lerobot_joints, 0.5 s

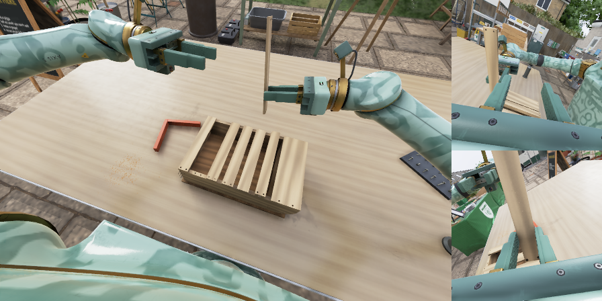R joints 80 35 -69 94 -59 46 -61, 553 22 199, 1 98 -20, 97 -6 -25, 27. L joints 102 70 -89 109 -19 60 -96, 489 159 295, 0 -100 -4, -98 -1 19, 50. Torso joints 203. Base. Head 18 57. Camera 195 22 462, 52 17 -84, 31 -95 0
{"right_j1.pos": 79.8, "right_j2.pos": 35.1, "right_j3.pos": -68.9, "right_j4.pos": 94.2, "right_j5.pos": -59.4, "right_j6.pos": 46.3, "right_j7.pos": -61.2, "right_grip.pos": 25, "left_j1.pos": 101.6, "left_j2.pos": 69.9, "left_j3.pos": -89.1, "left_j4.pos": 108.6, "left_j5.pos": -19.2, "left_j6.pos": 60.0, "left_j7.pos": -95.5, "left_grip.pos": 46, "t1.pos": 202.7, "forward.pos": 0.0, "left.pos": 0.0, "turn_left.pos": 0.0, "pan.pos": 17.9, "tilt.pos": 56.9}

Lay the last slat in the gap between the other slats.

{"right_j1.pos": 68.0, "right_j2.pos": 33.9, "right_j3.pos": -65.8, "right_j4.pos": 108.7, "right_j5.pos": -59.1, "right_j6.pos": 30.6, "right_j7.pos": -62.2, "right_grip.pos": 16, "left_j1.pos": 100.0, "left_j2.pos": 65.9, "left_j3.pos": -88.3, "left_j4.pos": 110.9, "left_j5.pos": -14.8, "left_j6.pos": 52.4, "left_j7.pos": -96.2, "left_grip.pos": 46, "t1.pos": 202.8, "forward.pos": 0.1, "left.pos": 0.0, "turn_left.pos": 0.0, "pan.pos": 17.9, "tilt.pos": 56.9}
